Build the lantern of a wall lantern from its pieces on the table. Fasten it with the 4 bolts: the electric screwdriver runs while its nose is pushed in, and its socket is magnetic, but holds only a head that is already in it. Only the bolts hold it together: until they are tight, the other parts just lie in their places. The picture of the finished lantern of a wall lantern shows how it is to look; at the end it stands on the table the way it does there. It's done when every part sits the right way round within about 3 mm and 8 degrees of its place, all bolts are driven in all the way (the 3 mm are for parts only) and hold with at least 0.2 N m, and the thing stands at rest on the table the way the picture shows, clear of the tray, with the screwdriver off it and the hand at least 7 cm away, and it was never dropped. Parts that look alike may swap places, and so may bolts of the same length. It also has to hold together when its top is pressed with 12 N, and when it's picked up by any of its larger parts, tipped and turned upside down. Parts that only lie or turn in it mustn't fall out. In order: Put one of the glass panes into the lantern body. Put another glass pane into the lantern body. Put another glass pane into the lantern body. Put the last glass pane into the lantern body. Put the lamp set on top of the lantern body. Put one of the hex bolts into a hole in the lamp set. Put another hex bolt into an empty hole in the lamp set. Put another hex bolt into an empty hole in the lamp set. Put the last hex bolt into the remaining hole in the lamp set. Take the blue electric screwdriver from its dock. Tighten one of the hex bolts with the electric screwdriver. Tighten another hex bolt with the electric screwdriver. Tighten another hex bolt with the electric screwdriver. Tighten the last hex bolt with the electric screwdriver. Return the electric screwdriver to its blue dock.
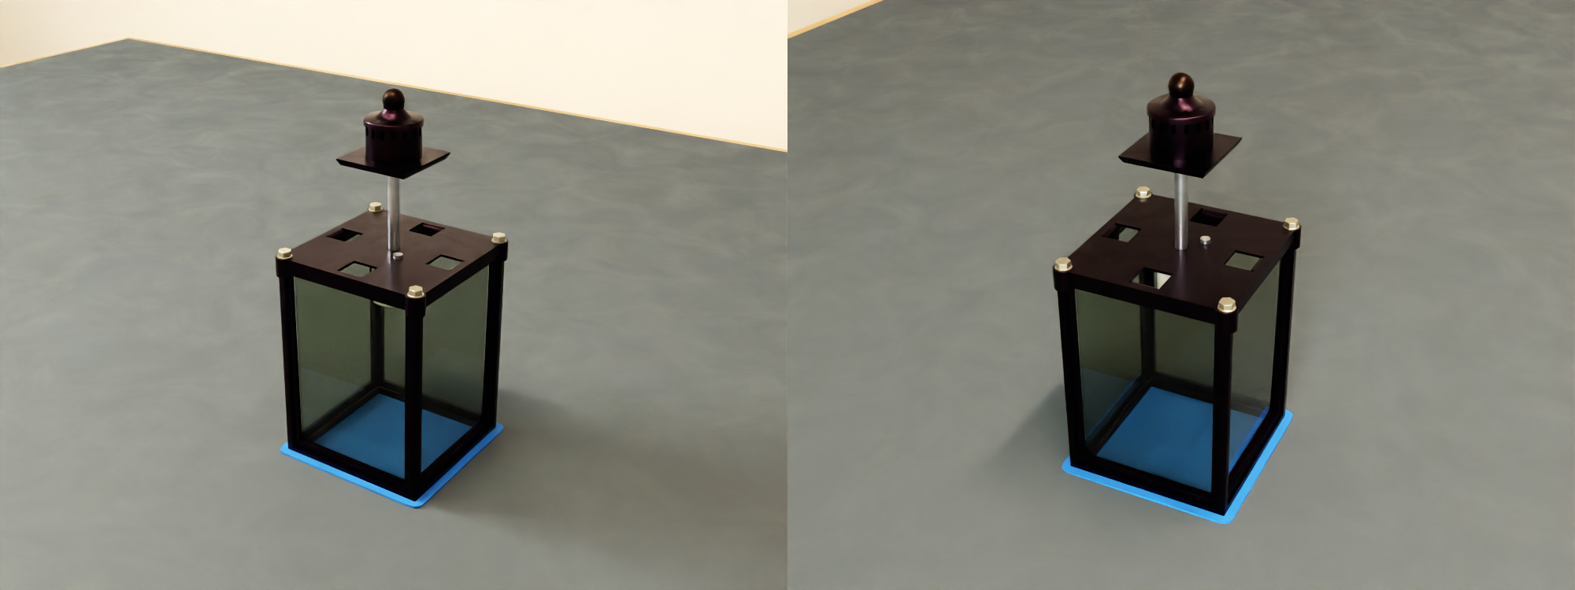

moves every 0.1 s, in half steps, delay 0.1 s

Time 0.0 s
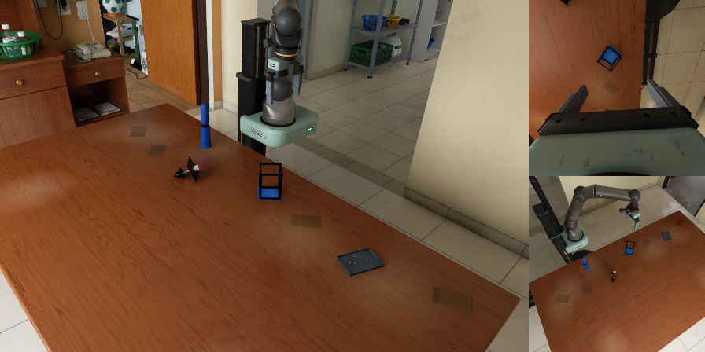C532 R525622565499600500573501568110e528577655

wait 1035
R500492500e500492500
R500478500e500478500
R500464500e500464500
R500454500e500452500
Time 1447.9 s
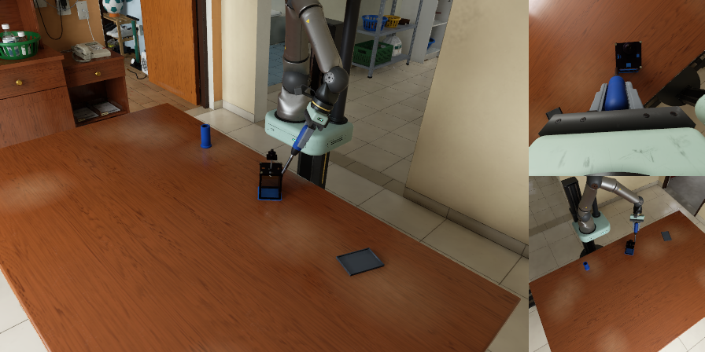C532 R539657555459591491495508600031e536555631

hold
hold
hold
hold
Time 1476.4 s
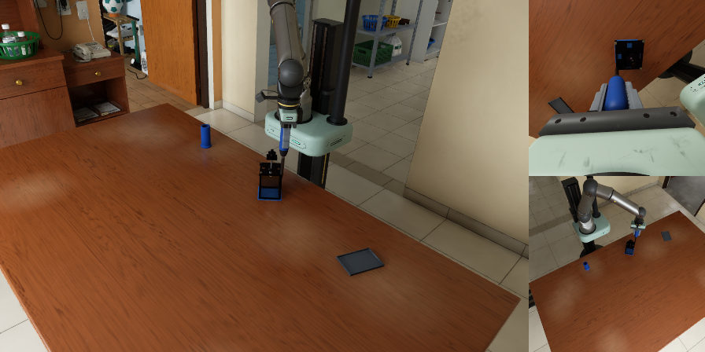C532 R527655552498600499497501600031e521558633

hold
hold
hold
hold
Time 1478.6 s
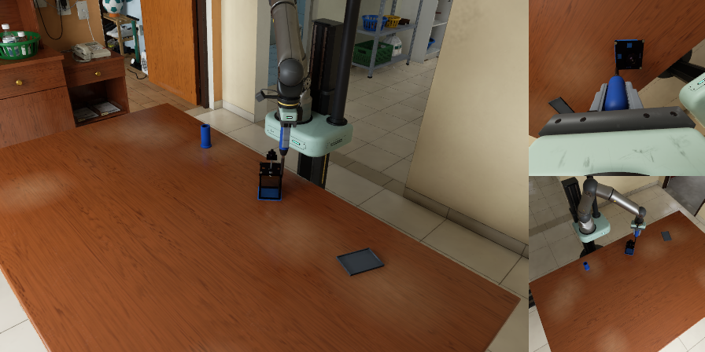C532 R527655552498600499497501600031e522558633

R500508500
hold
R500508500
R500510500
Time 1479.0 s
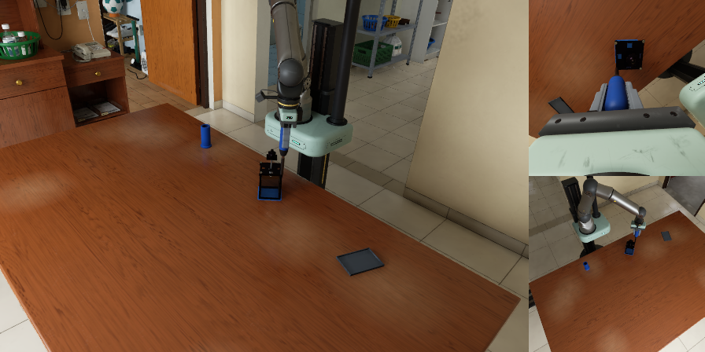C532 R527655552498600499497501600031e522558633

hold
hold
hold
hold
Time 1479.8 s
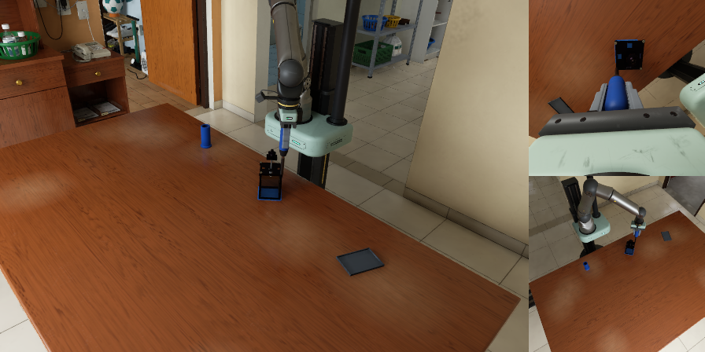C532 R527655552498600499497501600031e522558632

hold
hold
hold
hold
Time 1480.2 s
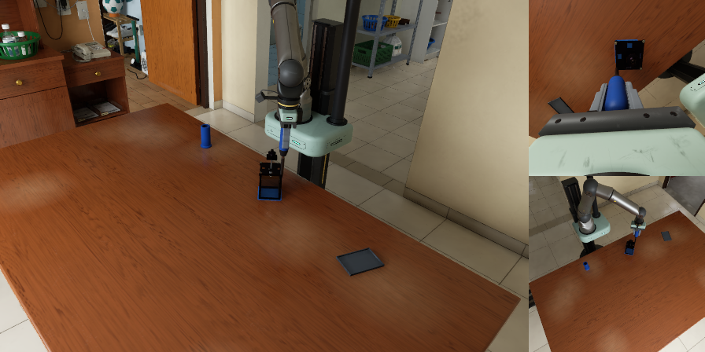C532 R527655552498600499497501600031e522558632

hold
hold
hold
hold
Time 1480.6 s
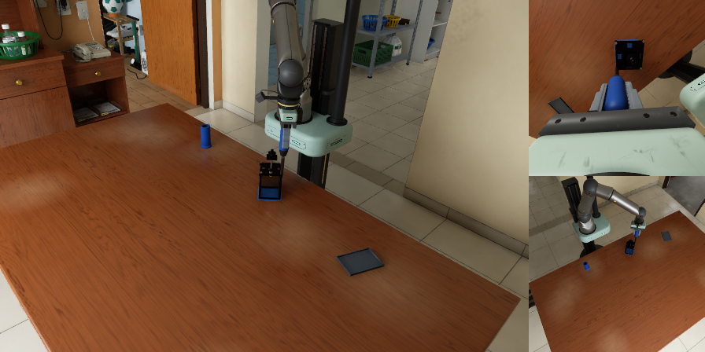C532 R527655552498600499497501600031e522558632

hold
hold
hold
hold
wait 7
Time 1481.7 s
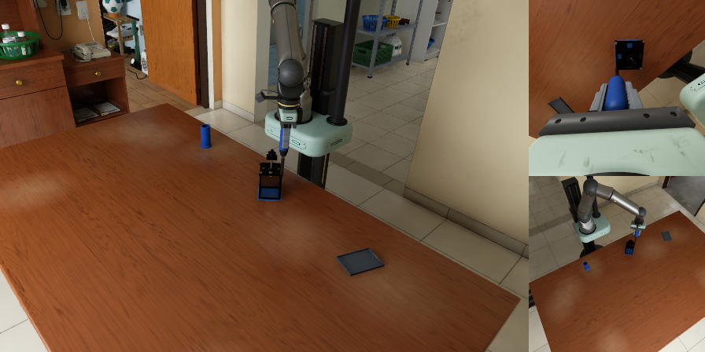C532 R527655552498600499497501600031e522558632

hold
hold
hold
hold
hold
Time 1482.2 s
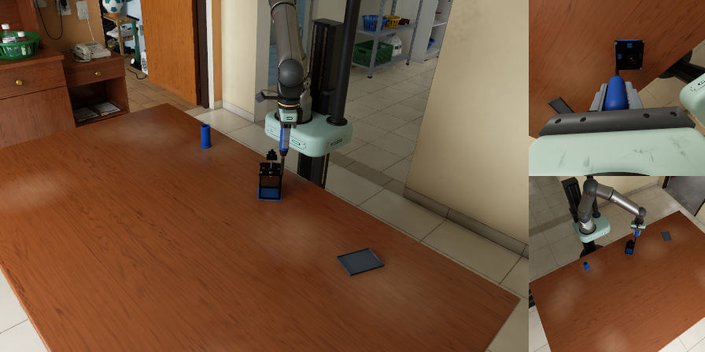C532 R527655552498600499497501600031e522558632

hold
hold
hold
hold
hold
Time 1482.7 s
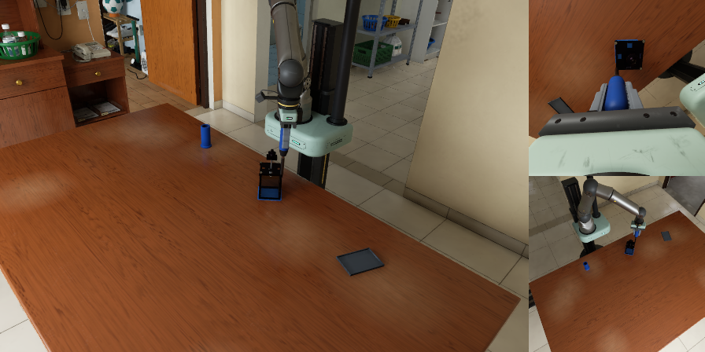C532 R527655552498600499497501600031e522558632

hold
hold
hold
hold
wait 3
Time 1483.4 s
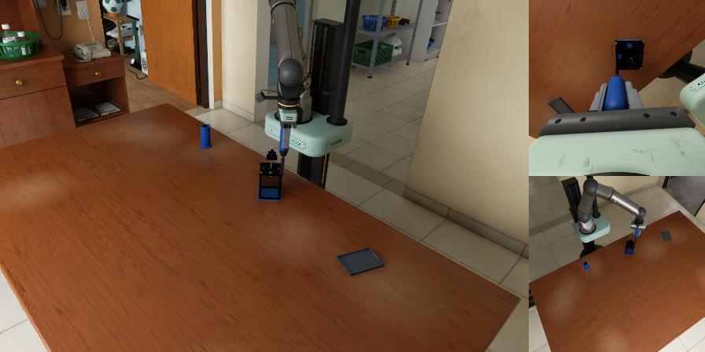C532 R527655552498600499497501600031e522558632

hold
hold
hold
hold
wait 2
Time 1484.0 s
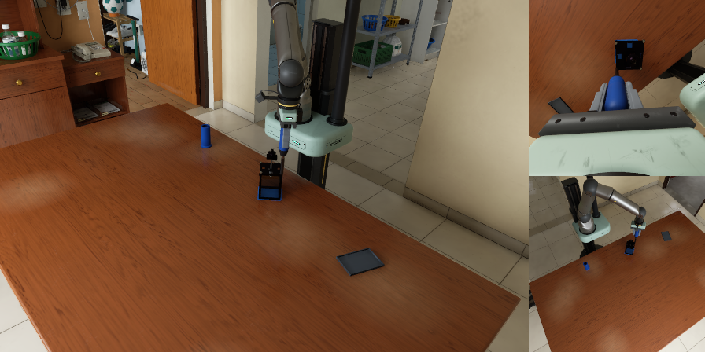C532 R527655552498600499497501600031e522558632

hold
hold
hold
hold
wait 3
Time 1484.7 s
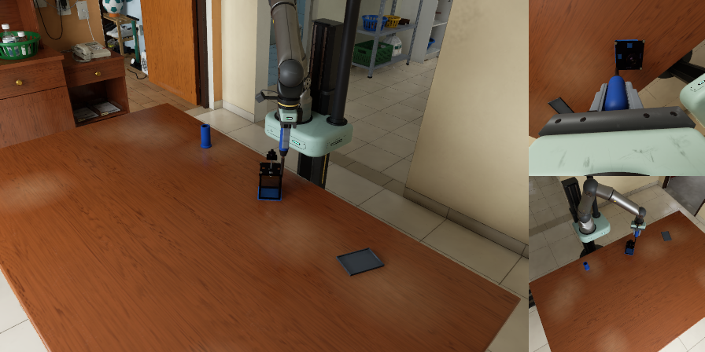C532 R527655552498600499497501600031e522558632

hold
hold
hold
hold
hold
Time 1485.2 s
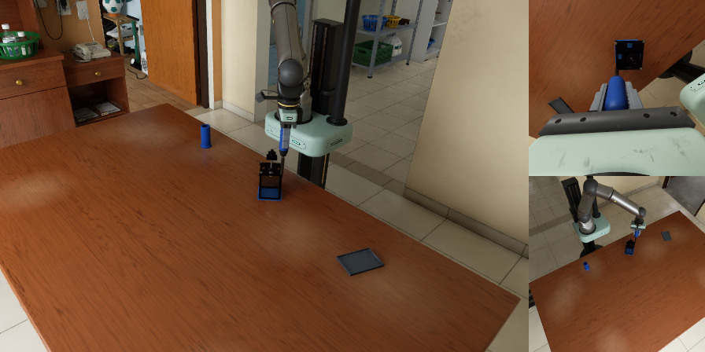C532 R527655552498600499497501600031e522558632

hold
hold
hold
hold
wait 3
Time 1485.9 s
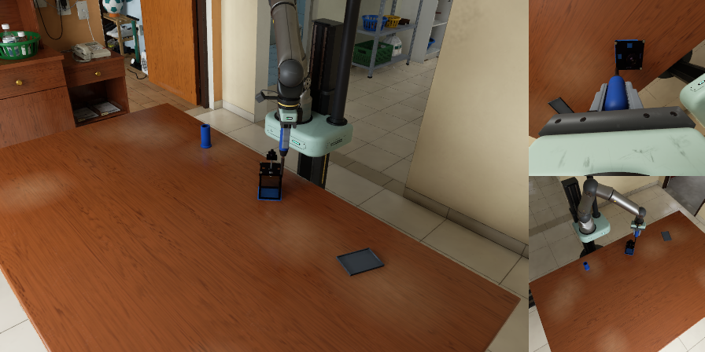C532 R527655552498600499497501600031e522558632

hold
hold
hold
hold
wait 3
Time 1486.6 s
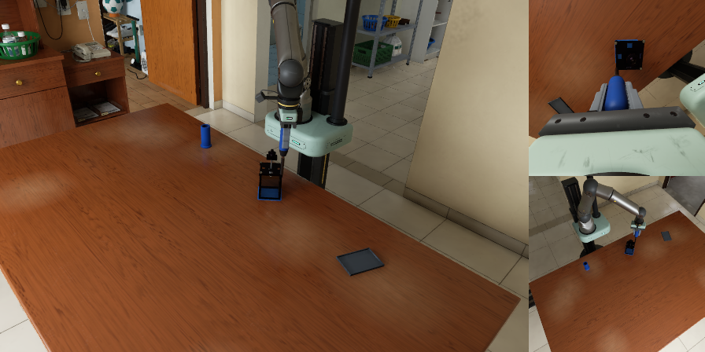C532 R527655552498600499497501600031e522558632

hold
hold
hold
hold
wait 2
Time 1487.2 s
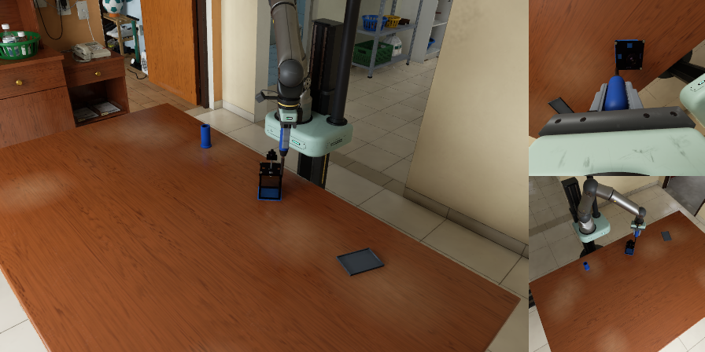C532 R527655552498600499497501600031e522558632

hold
hold
hold
hold
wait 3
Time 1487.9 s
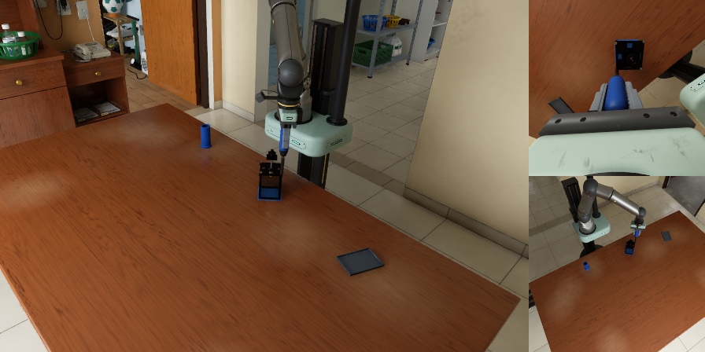C532 R527655552498600499497501600031e522558632

hold
hold
hold
hold
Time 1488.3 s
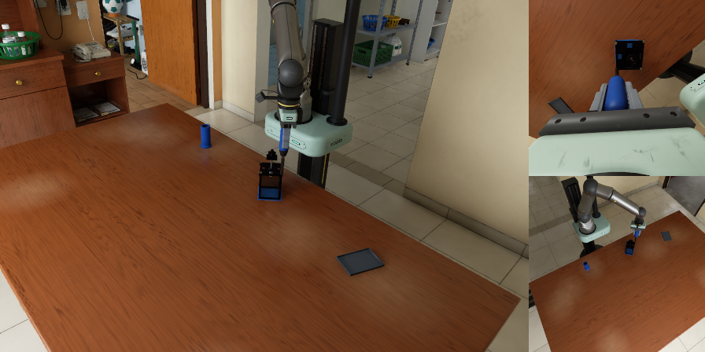C532 R527655552498600499497501600031e522558632

hold
hold
hold
hold
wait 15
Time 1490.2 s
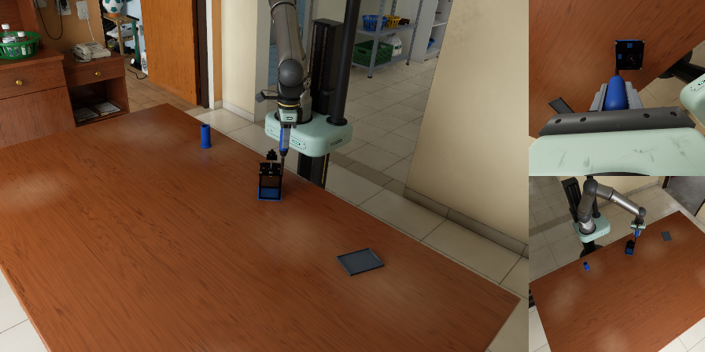C532 R527655552498600499497501600031e522558633

hold
hold
hold
hold
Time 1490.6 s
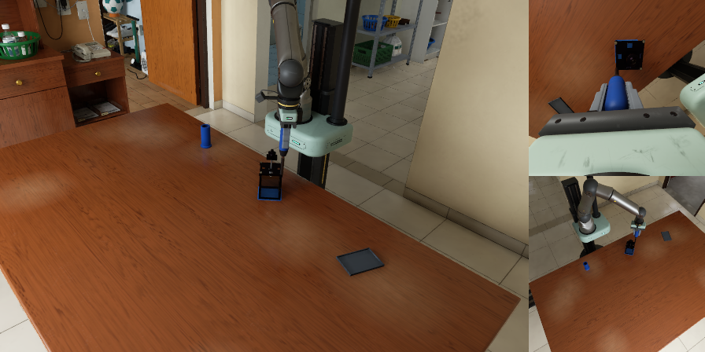C532 R527655552498600499497501600031e522558633

hold
hold
hold
hold
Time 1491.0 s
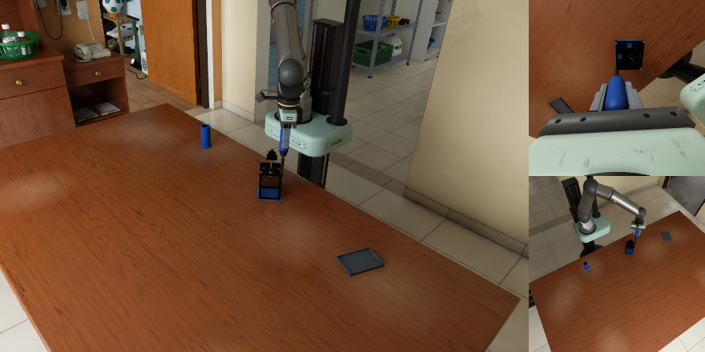C532 R527655552498600499497501600031e522558633

hold
hold
hold
hold
hold
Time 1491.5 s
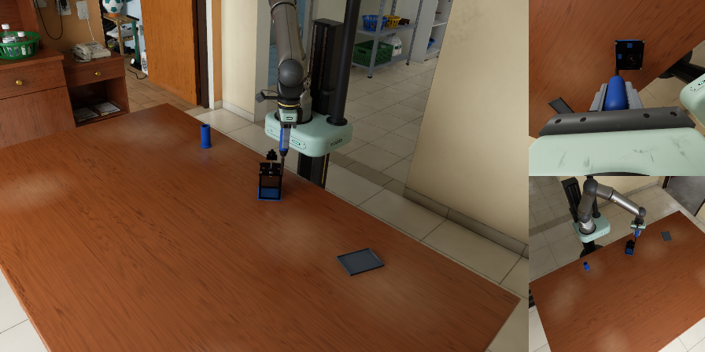C532 R527655552498600499497501600031e522558633

hold
hold
hold
hold
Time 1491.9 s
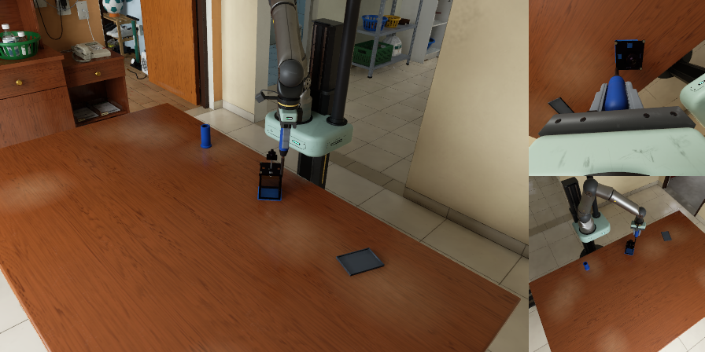C532 R527655552498600499497501600031e522558633

R494508501499500494500
R482508500498500481500
R471508500498500471500
R469508500498500469500
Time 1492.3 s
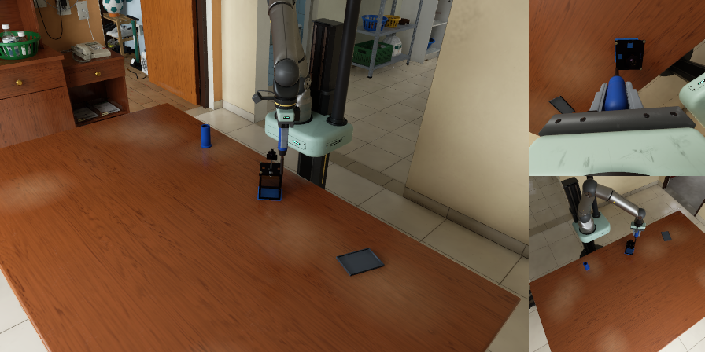C532 R524655552511599498497502600031e517559634

R469508500498500469500
R469510502498500469500
R469510502498500471500
R471510500498500471500
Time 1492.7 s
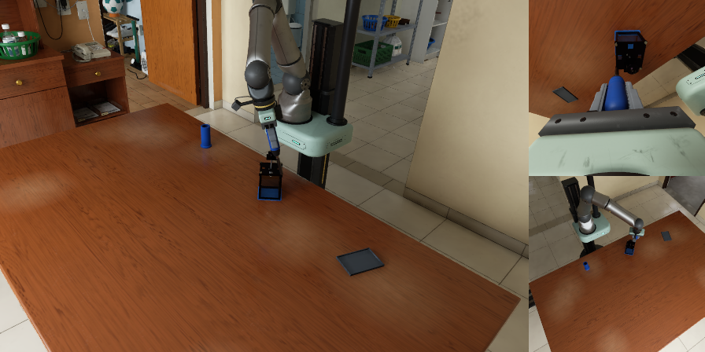C532 R517656553534594497497504600031e505563634

R480506500498500479500
R490496500500500492500
R502484500500500508500
R508476500500500520500
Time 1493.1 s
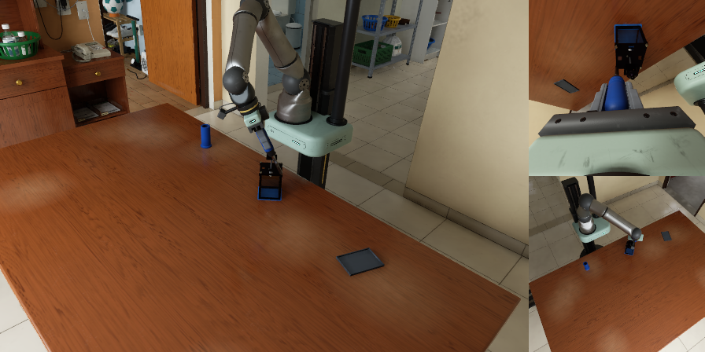C532 R514655553541591497498504600031e501565635

R508474500500500529500
R504478501501500533500
R498488502501500533500
R490496500502500531500
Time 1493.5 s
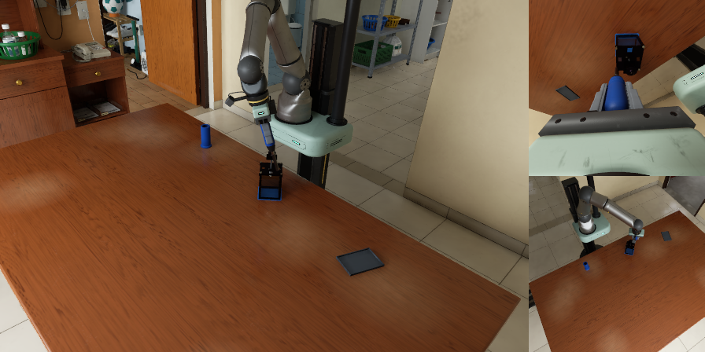C532 R515651553521598498497503600031e512560636

R485500501502500529500
R487500501501500527500
R491498502500500520500
hold
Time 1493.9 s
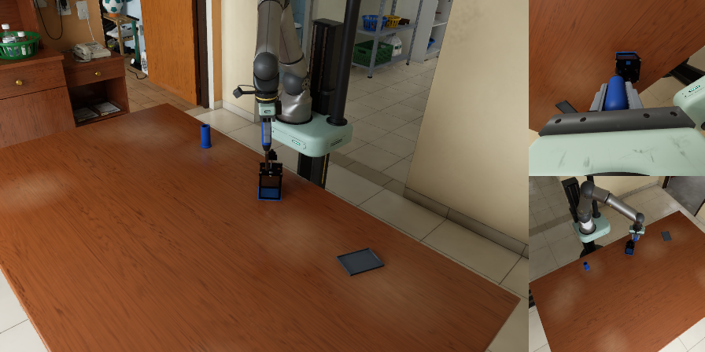C532 R513651553500600498497502600031e518558636

R498500500
hold
hold
hold
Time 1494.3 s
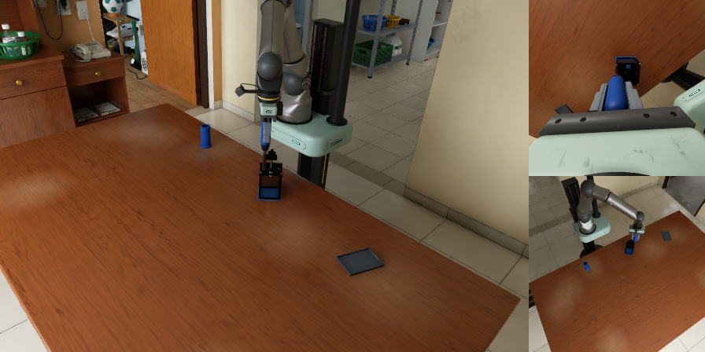C532 R512651553498600498496501600031e518558636

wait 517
R502498498502500502500
R506502491509500508500
R509504486514500513500
R512506482517500516500
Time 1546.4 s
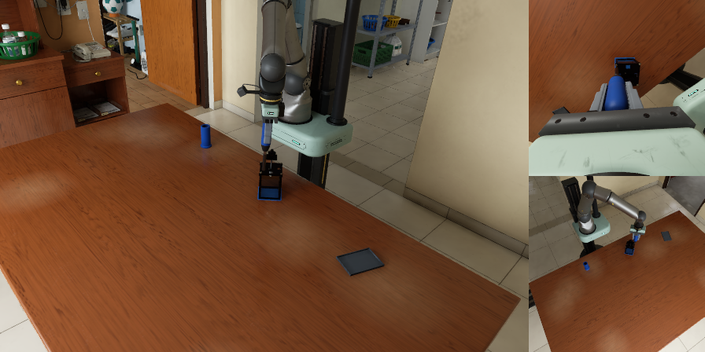C532 R514652551491599506497494600031e519560631

R512506484517500518500
R512508482517500518500
R512506484517500518500
R512504482517500518500
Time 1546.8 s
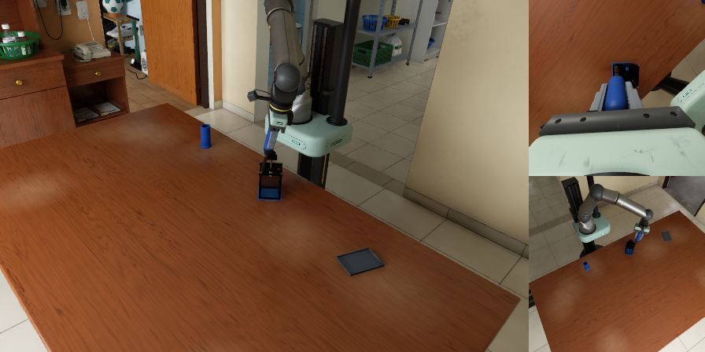C532 R516653547479596517498482598031e520565620

R512504482515500515500
R509508486512500513500
R506508493509500508500
R503502496
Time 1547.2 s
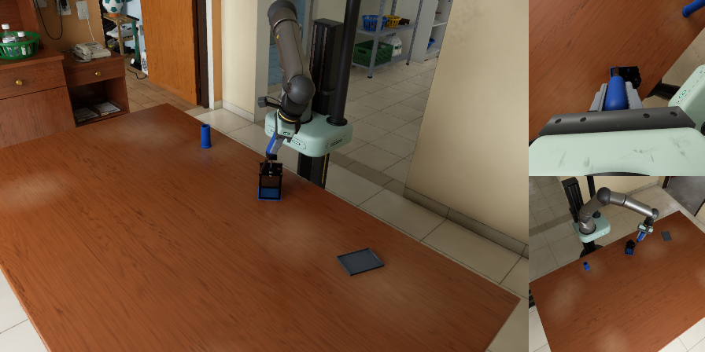C532 R518655544470592526500472596031e523570612

hold
hold
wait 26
R502498502
hold
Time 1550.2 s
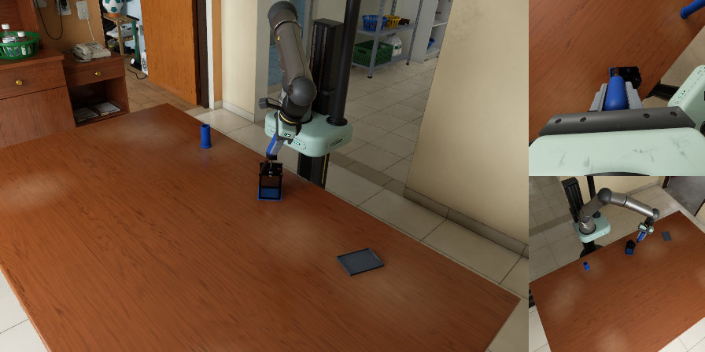C532 R518655544470592527500472596031e523570612

hold
R500498500
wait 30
R498498500
hold
hold
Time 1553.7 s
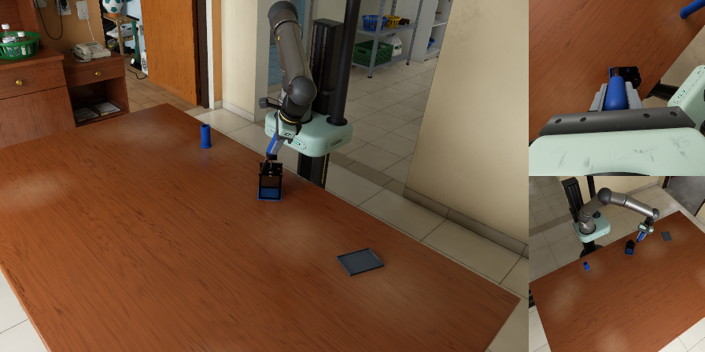C532 R518655544470592527500472596031e523570612

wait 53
R500500500
R500506500
R500510500e502514498
R500508500
R502502500500500500500
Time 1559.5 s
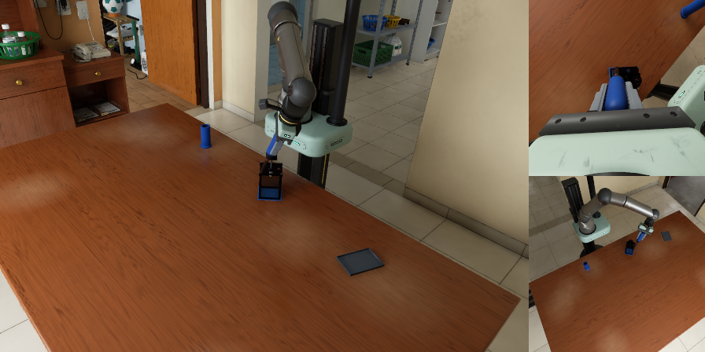C532 R518656544470591527501472596031e523572612

R500502500
hold
hold
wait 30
R495500505495500495500
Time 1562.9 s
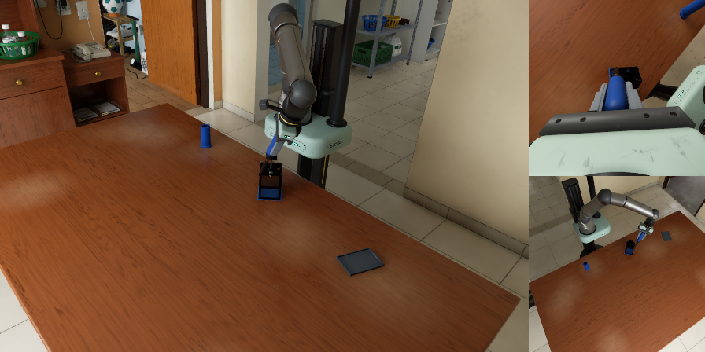C532 R518656544470591527501472596031e523572611

R489494512488500487500
R482490519481500482500
R479488522478500479500
R477490524478500479500
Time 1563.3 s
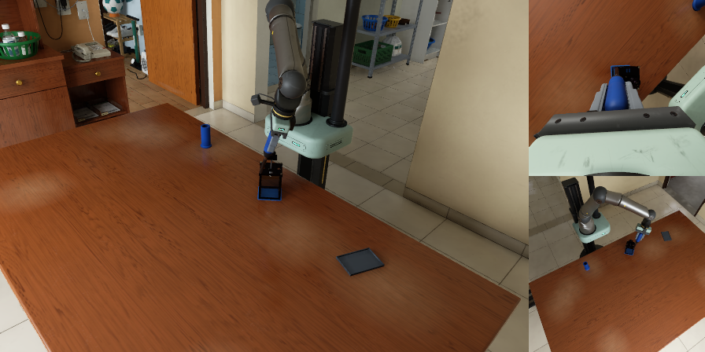C532 R514654549484598513498487599031e520566622

R477492524480500479500
R479494522481500482500
R482496519485500485500
R489498512491500492500
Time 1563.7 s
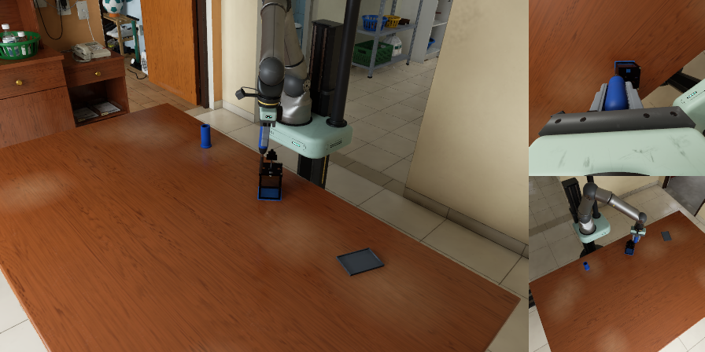C532 R509653553497600499497501600031e518560634

R495498505498500498500
hold
hold
R500500500
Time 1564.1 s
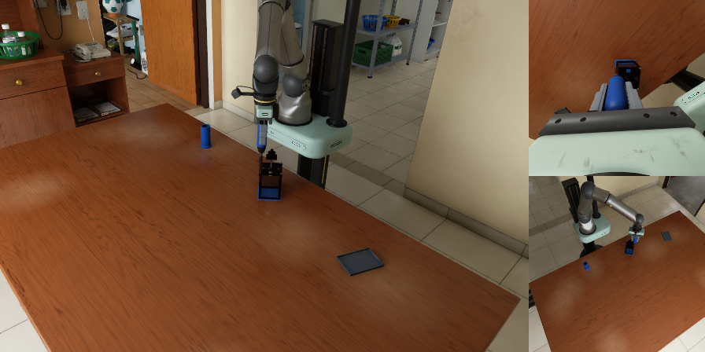C532 R509653553498600499497501600031e517560636

hold
hold
hold
hold
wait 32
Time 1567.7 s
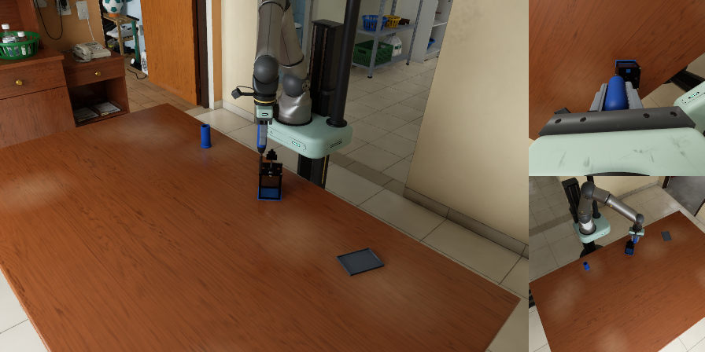C532 R509653553498600499497501600031e517560635

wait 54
R500504502
R500506502
hold
hold
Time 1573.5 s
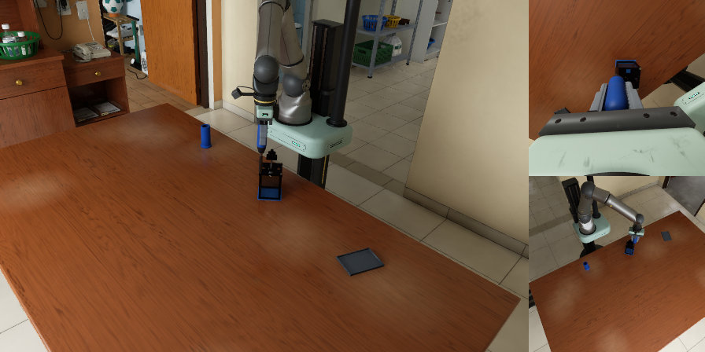C532 R509654553498600499497501600031e517560635

hold
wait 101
R500506500
R500508500
hold
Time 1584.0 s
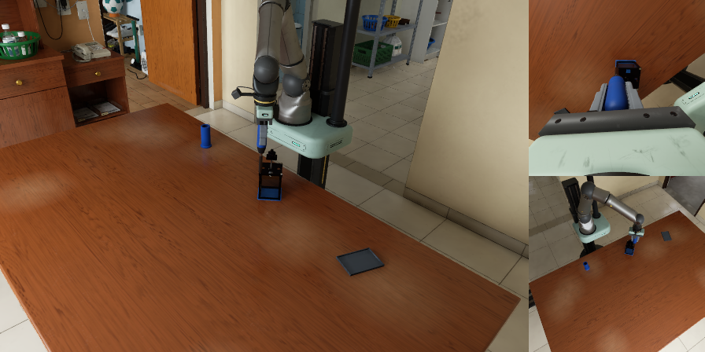C532 R509654553497600499497501600031e517560635

hold
R500508502
hold
hold
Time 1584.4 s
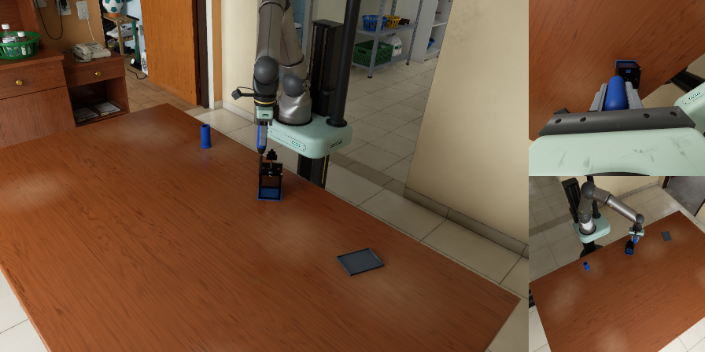C532 R509654553497600499497501600031e517560635

R500508500
hold
hold
R500508502
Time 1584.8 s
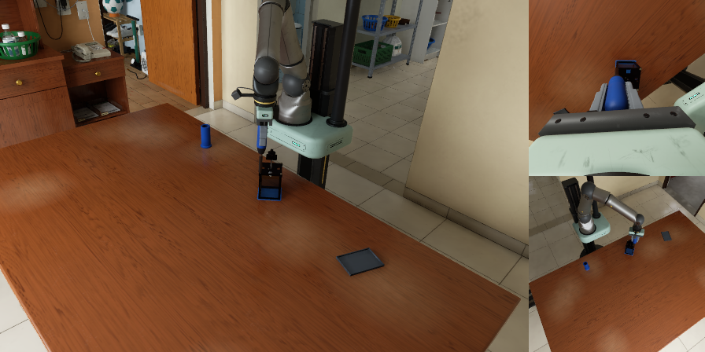C532 R509654553497600499497501600031e517560635

hold
hold
R500508500
hold
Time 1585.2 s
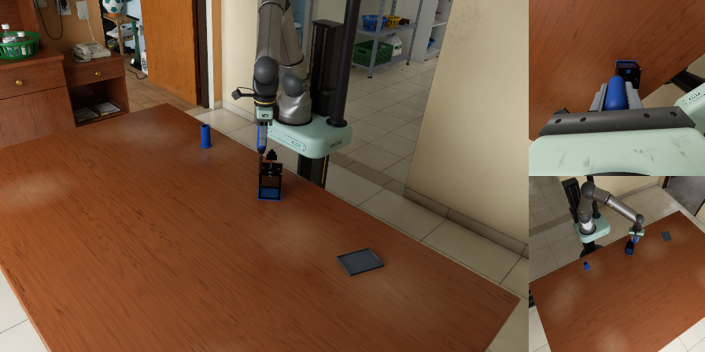C532 R509655553497600499497501600031e517560635

hold
hold
R500510502
hold
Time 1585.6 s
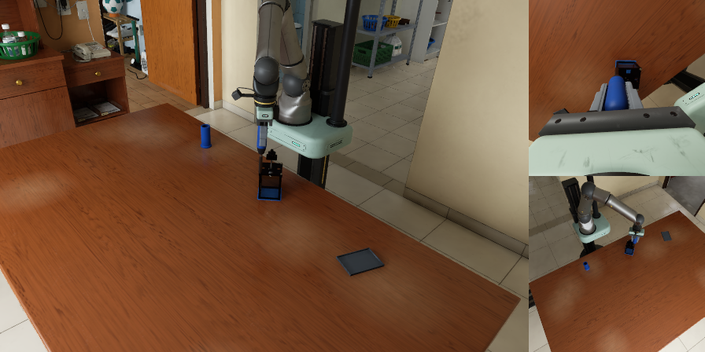C532 R509655553497600499497501600031e517560635

R500506502
hold
R498508500
R500510500
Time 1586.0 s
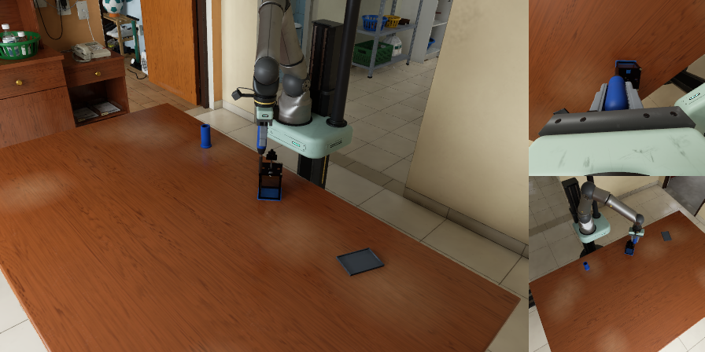C532 R509655553497600499497501600031e517560635

hold
hold
hold
hold
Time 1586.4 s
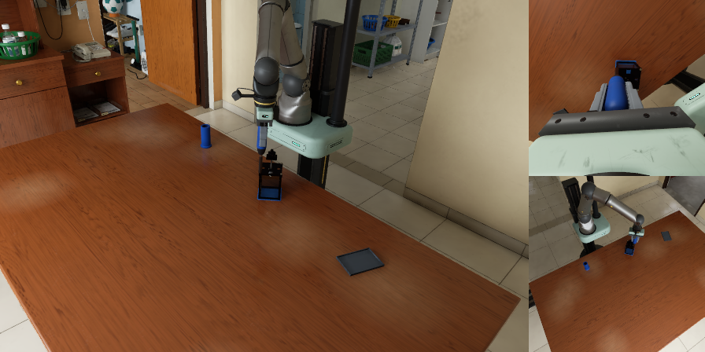C532 R509655553497600499496501600031e517560635

hold
R500510502
hold
hold
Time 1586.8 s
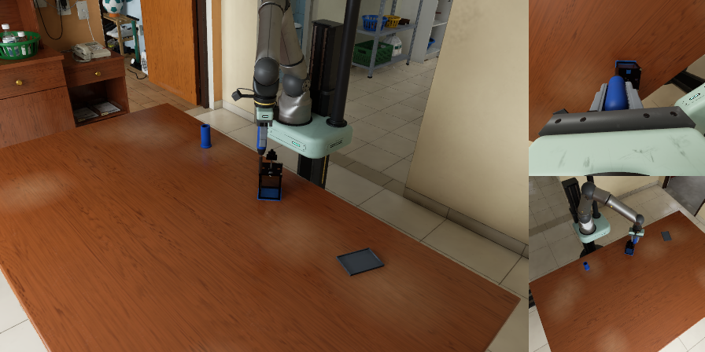C532 R509655553497600499496501600031e517560635

hold
hold
hold
hold
